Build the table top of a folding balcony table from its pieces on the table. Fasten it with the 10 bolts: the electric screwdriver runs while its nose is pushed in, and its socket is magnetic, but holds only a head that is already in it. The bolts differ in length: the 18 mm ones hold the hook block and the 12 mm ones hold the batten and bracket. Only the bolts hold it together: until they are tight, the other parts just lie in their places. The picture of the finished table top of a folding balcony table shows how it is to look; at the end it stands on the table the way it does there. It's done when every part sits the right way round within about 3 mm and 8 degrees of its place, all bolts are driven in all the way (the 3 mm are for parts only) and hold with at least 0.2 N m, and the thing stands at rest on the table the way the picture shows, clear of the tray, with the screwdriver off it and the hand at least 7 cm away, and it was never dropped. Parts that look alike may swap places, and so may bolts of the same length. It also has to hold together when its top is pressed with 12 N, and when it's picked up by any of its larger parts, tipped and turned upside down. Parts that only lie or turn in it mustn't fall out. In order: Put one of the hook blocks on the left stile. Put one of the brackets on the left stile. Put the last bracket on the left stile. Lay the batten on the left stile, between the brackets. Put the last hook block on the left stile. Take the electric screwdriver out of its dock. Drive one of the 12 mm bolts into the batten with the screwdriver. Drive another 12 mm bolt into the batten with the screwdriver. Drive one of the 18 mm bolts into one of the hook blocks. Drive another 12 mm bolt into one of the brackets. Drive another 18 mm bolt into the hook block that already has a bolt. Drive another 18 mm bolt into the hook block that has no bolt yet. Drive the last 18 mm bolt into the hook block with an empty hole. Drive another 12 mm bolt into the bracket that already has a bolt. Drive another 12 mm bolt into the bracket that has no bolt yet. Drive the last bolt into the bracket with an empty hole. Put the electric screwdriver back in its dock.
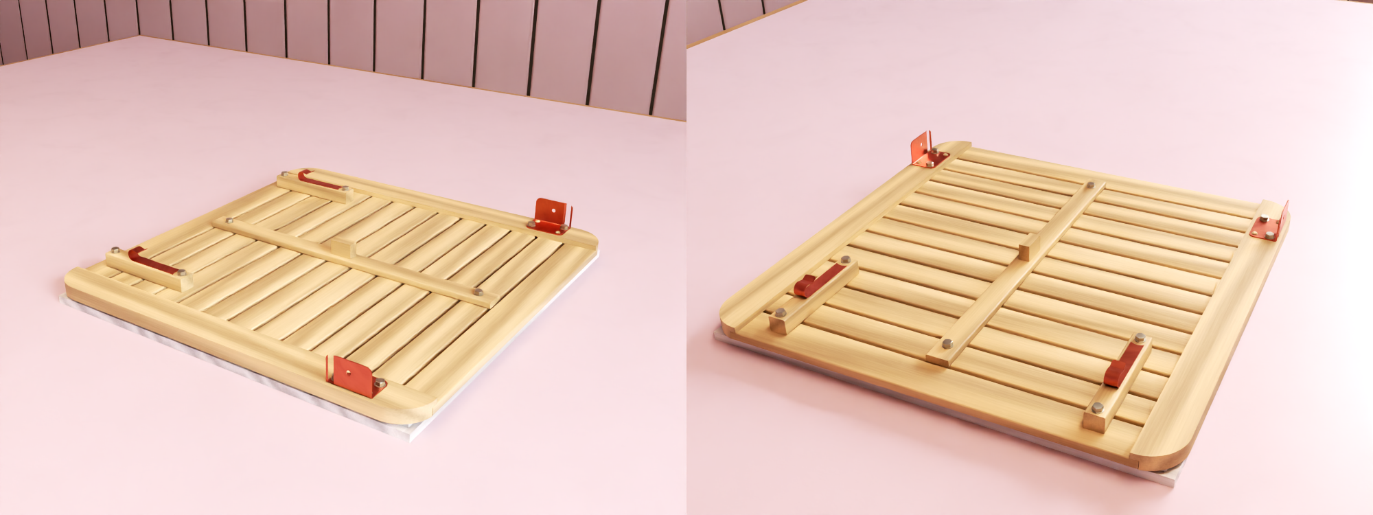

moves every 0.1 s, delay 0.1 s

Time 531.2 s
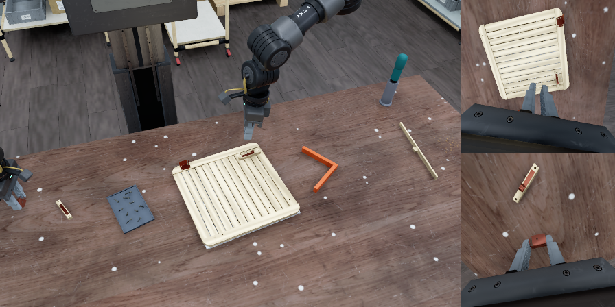C548 R352738418506600501505501400032e308625433 L513704451487599495495504600011e569609483

R550466505506496482500 L479496487501470519500
R557472504505495479500e502494497 L480495488503470520500
R561476504505495478500 L481495488505471521500
R563480504505495477500 L482495489507472522500
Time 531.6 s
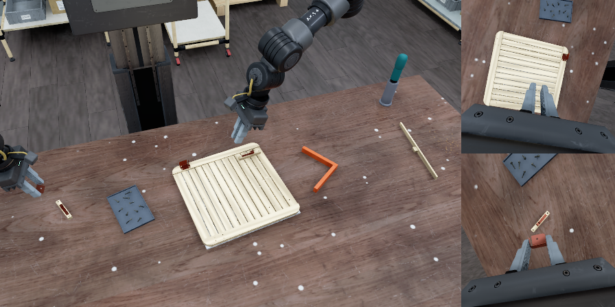C548 R371725420529595509511505401032e306620434 L505703446466593489457495590011e573614489

R564483506505495477500 L483496489508472522500
R563485506504496478500 L483496490510473522500e506516516
R562487506504496478500 L482496490511474522500
R561487504504497479500 L482496490513476523500
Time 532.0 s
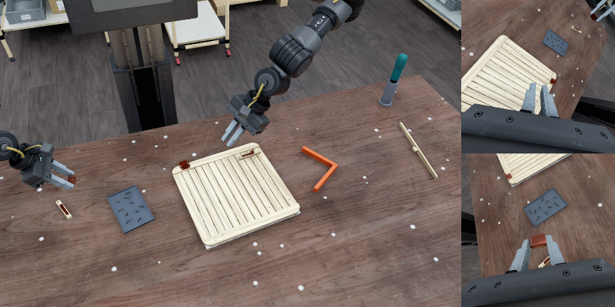C548 R395718422554582517519507402032e310623431 L499701442445582483433469567011e576621496

R561488503503497479500 L482497490514477523500
R562489504502497480500 L481496489515478524500
R563492506502497481500e529525489 L479496489516479524500
R562492505502498482500 L478497489518480524500
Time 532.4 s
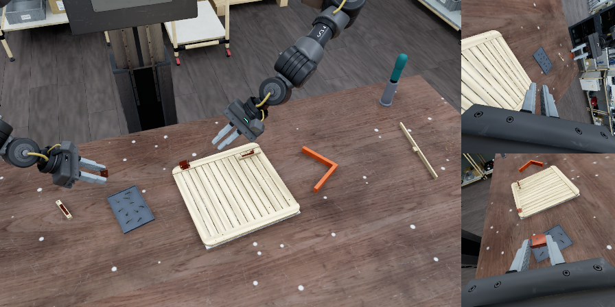C548 R419714423573564523526505404032e318631427 L491699438428566478431437537011e576629500

R562492504502498483500 L476498488519482524500
R559492503502499485500 L474500487519484524500
R557493504502499487500 L471503487518486523500
R551494504501500490500 L469507489514490518500
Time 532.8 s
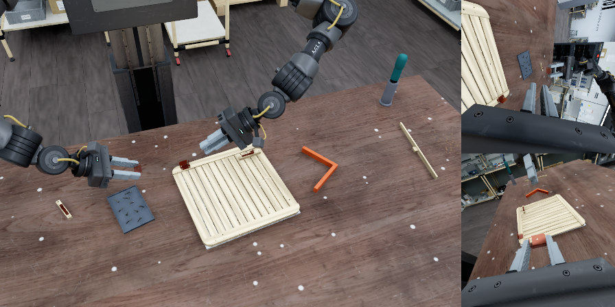C548 R444710425585545527529502404032e334643423 L481699432415545473454411500011e571642501

R544494503500500492500 L468509490510494512500
R533495502 L472508491
R524497503500500498500 L477508493
R516498502 L485505495500499500500
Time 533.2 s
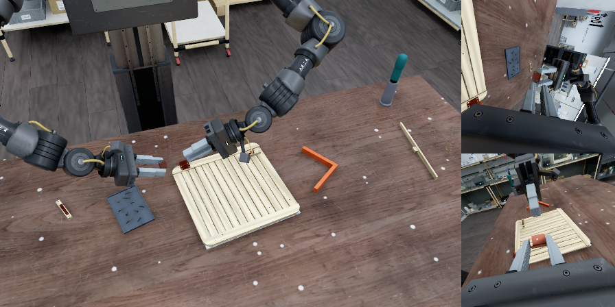C548 R458708426588539527530500405032e342647422 L471702429411538473464407489011e565649498

R510499501500500499500 L490504498
R505499500
L498500500
hold
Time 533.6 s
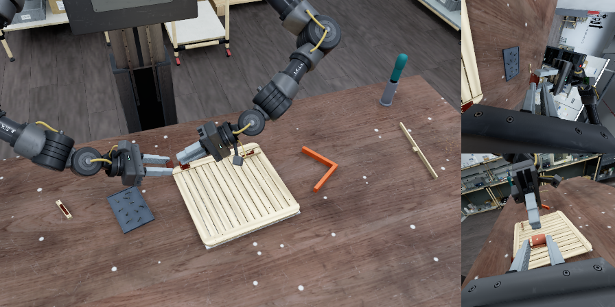C548 R461708426588538527530500405032e346649422 L467704428412538472464407489011e563652496

hold
hold
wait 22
L498501499
L496502499
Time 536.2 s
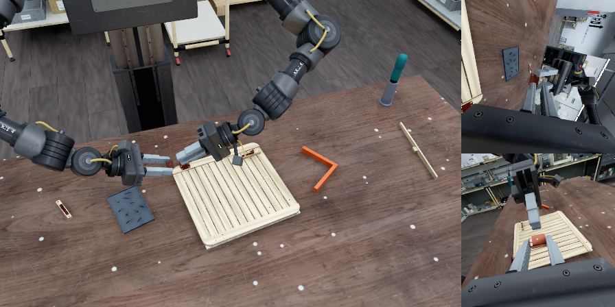C548 R461708426588538527530500405032e346649422 L467703428412538472464407489011e563652496

L493503498
L492504497e495501494
L491505497
L491506497
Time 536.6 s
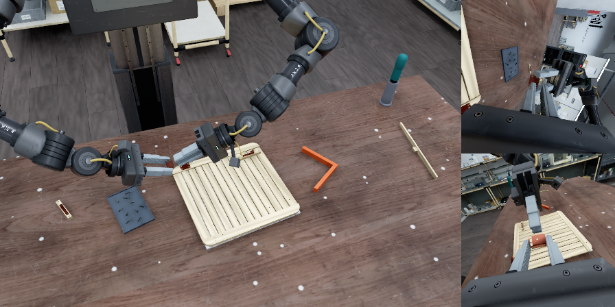C548 R461708426588538527530500405032e346649422 L465704427412538472464407489011e561653494

L491505498
L493503498
L495502499
L496501499
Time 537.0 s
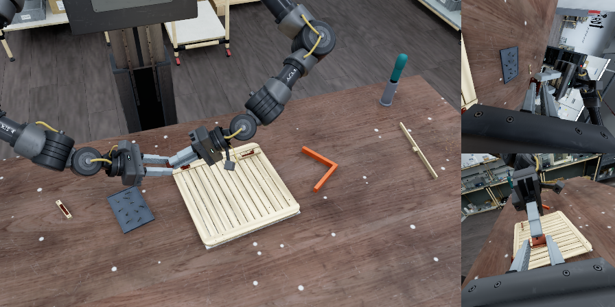C548 R461708426588538527530500405032e346649422 L462706426412538472464407489011e559654492

hold
hold
hold
L500499500499500500489
hold
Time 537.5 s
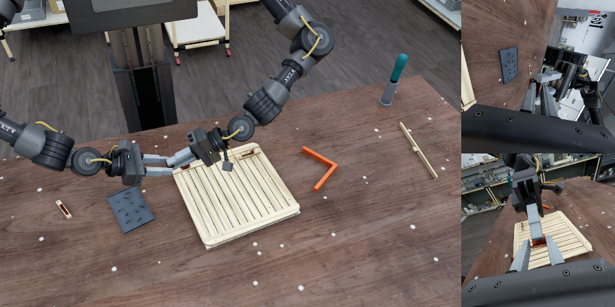C548 R461708426588538527530500405032e346649422 L461707426412538472464407489011e558654492

hold
hold
hold
hold
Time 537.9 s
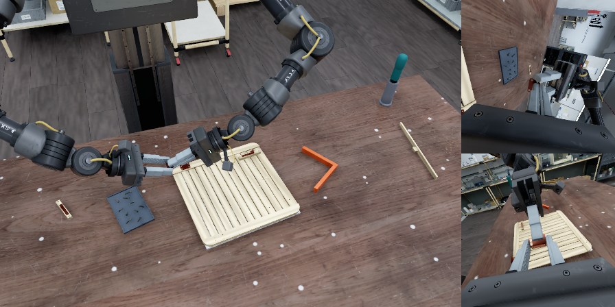C548 R461708426588538527530500405032e346649422 L461707426412538472464407489000e558654492

hold
R500500500501500499500
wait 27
R500500500500500500514
R500500500500500500512
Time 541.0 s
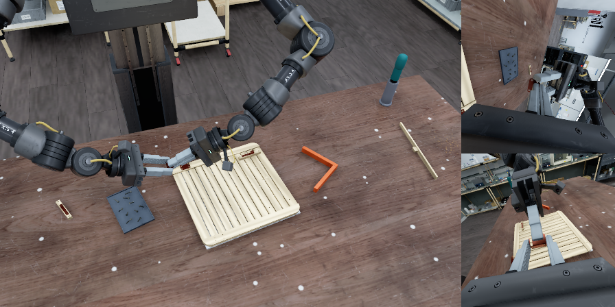C548 R461708426588538527530500405032e346649422 L461707426412538472463408489000e558654492

hold
L500500500
R500499501
R496498499 L501499501
R491496497 L505497502
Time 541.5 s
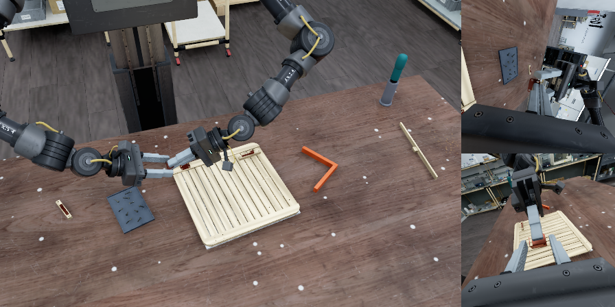C548 R461708427588538528530500405044e346649422 L461707426412538472464407490000e558654492

R484493495 L505494502
R478490494 L502491501
R480489494 L499492500
R487488496 L499495500
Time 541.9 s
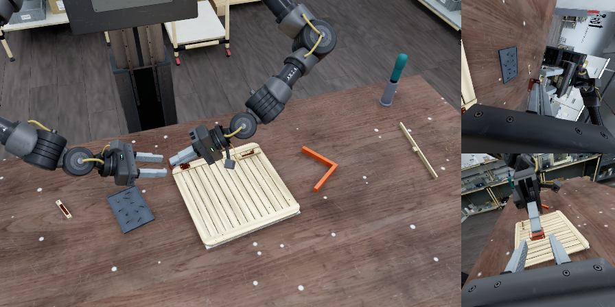C548 R456706425588538527530500405044e341646422 L462705426412538472464407490000e559653493

R496489499
hold
hold
hold
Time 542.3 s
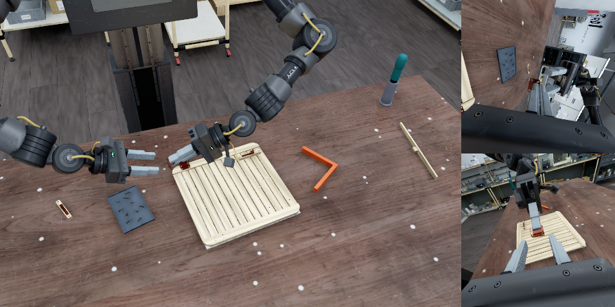C548 R453702424588538527530500405044e338644422 L462703426412538472464407490000e560653492

hold
hold
hold
hold
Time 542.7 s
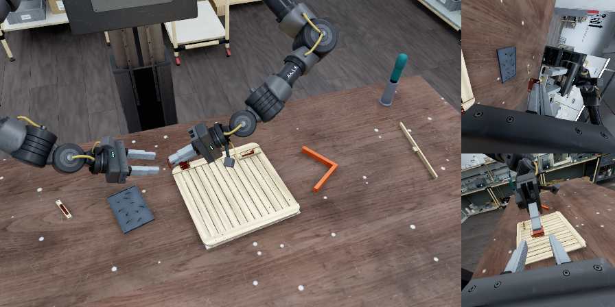C548 R453702424588538528530500405044e338644422 L462703426412538472464407490000e560653492

hold
L500500500
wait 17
L501500500 B504500504
R505500502500499500500 L505500502500498500500 B516500515
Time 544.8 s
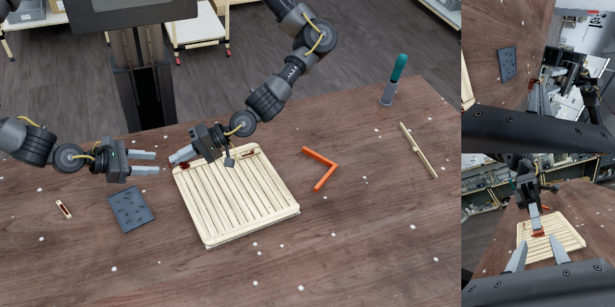C548 R453702424588538528530500405044e338644422 L462703426412538472464407490000e560653492

R514500503500497500500e515498494 L514500503501496500500 B532501531
R524502502500494501500 L523502504501495500500 B545502544
R527503501501494501500 L526503504501494501500 B551502549
R520502503500495501500 L519502506500496501500 B551502547
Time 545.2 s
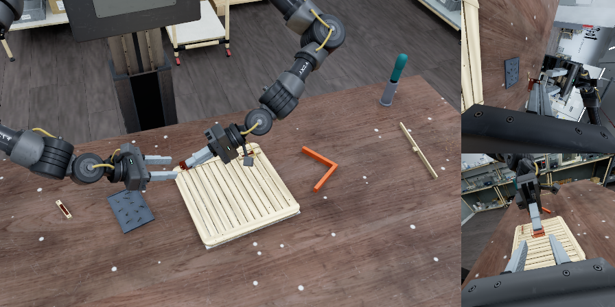C548 R474702416583538540544500410044e365643395 L482703419417538459465408484000e574652499

R506500504500498500500 L506500505 B542502540
R493497502500501500500 L494497501499501500500 B527501527
R481497497500504499500 L482497496499504499500 B510500508
R472497492499507499500 L473496490499506499500 B499500490
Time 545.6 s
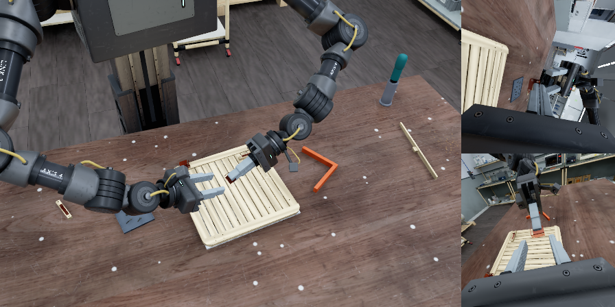C548 R495703407577538550554501416044e383643379 L503704412422537450469407480000e581652501

R466498489499509499500 L468497486500508499500 B494500474
R466499487500509500500 L467499484500509500500 B492501458
R468501487501508500500 L469501484500508500500 B489501445
R471501490500507500500 L471501488500507500500 B487501436
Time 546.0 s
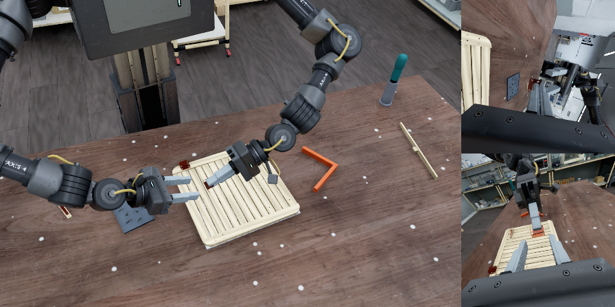C548 R475702402585538536539500408044e361643386 L484703405415537463465407486000e573653482

R475499495500506500500 L475500494500506499500 B486501430
R480498499500505500500 L480498498500505499500 B485501427
R487500500 L488499499 B485501430
R497500500 L497500499 B487501435
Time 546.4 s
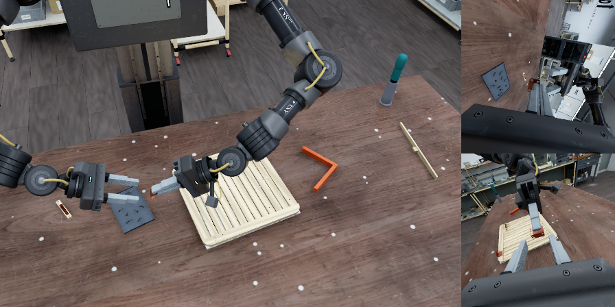C548 R440702401592538511512500401044e326641415 L449703402408538488462407496000e554653454

R507500500500499500500 L507500500500499500500 B489501445
R516500499500497500500 L515500500500497500500 B491501457
R522500498500495500500 L523500500500495500500e520497511 B494500473
R528499497499493500500 L528500500500493501500 B498500488
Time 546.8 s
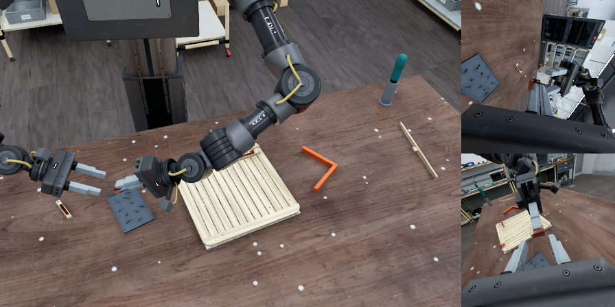C548 R420702407592538496496500400044e310642440 L429703406408538503462408502000e542653440

R530500497500493500500 L531500499500493501500
R527501497500494500500 L527501499500494501500
R518500498500496501500 L517500499500496500500
R508499500 L507500501
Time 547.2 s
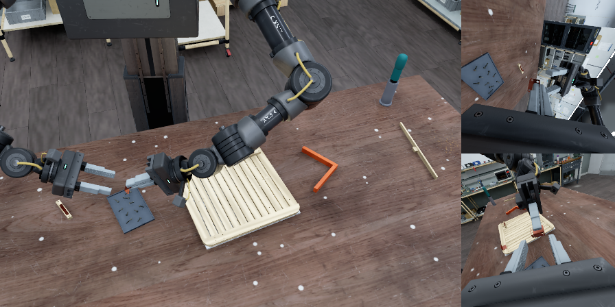C548 R429702406593538502502500400044e317643436 L438703406407538497462407500000e549653444

R501499501500499500500 L501499501
R500500501 L501500501
hold
hold
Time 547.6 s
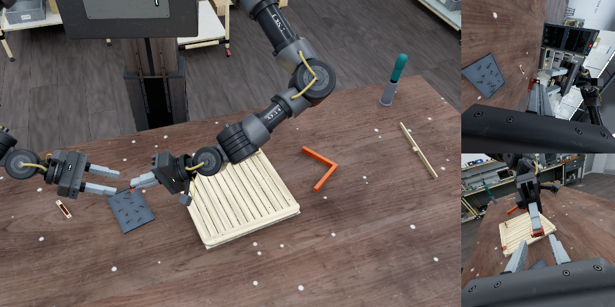C548 R430702406592538504504500400044e319643434 L440703407408538495462408499000e551652445

hold
hold
hold
hold
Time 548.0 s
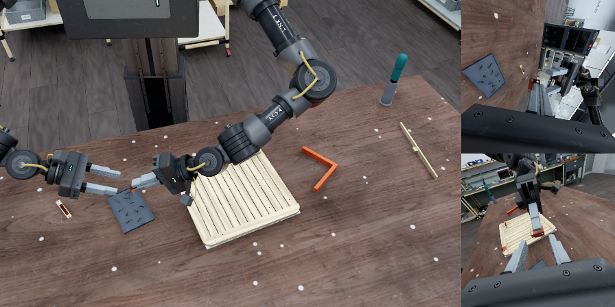C548 R431702406592538504504500400044e319643434 L440704407408538495462407499000e551653445

hold
hold
hold
hold
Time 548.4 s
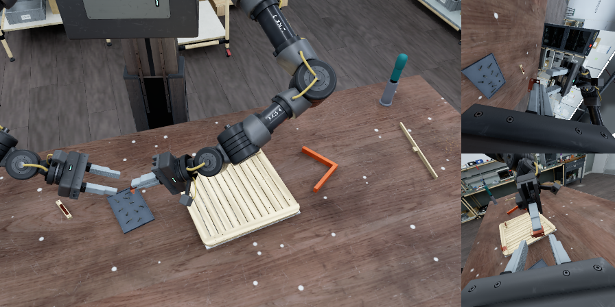C548 R431702406592538504504500400044e319643434 L440704407408538495462407499000e551653445

hold
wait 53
L502500500
L507502498501499499500
L514504496504498498500
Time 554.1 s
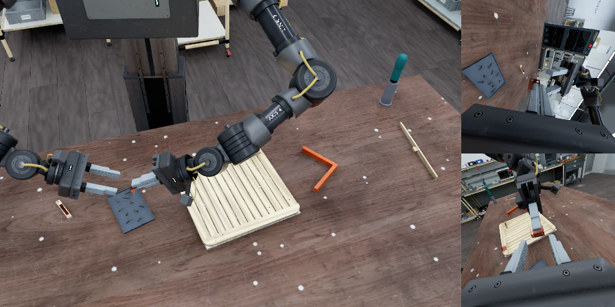C548 R431702406592538504504500400044e319643434 L440704407408538495462408499000e552652445

L520506494508497495500
L526508492514494492500
L530510490519491488500
L532511490523487486500
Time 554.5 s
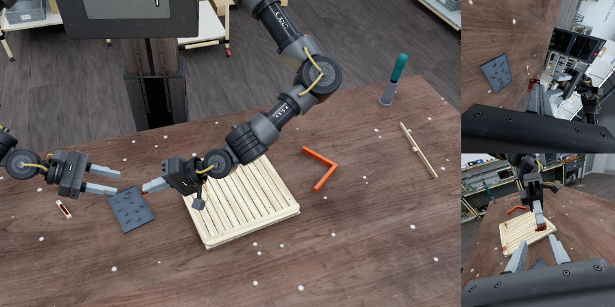C548 R431702406592538504504500400044e319643434 L449706404411546496456412484000e554650446

L532511491525485484500
L531510493525483483500
L530509493524482483500
L528509494523480483500
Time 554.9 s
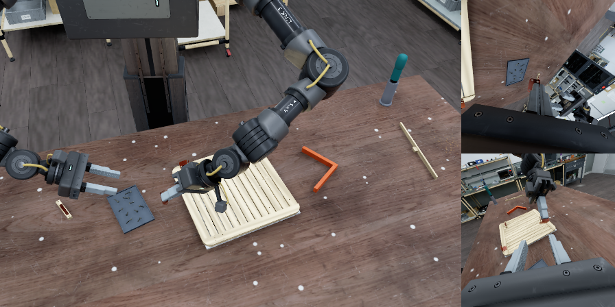C548 R431702406592538504504500400044e319643434 L461710401423564497446433448000e556644444

L528511493522479483500
L527511493520478482500
L526512493519477482500
L525512494518476482500
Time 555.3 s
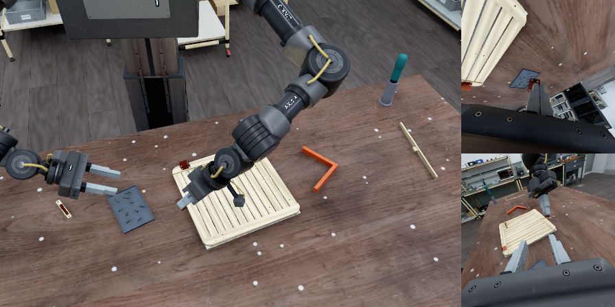C548 R431702406592538504504500400044e319643434 L471714398440580498454464419000e556640441

L524512494516474482500
L524511494514473482500e486491486
L524512494513473482500
L524514493511472482500
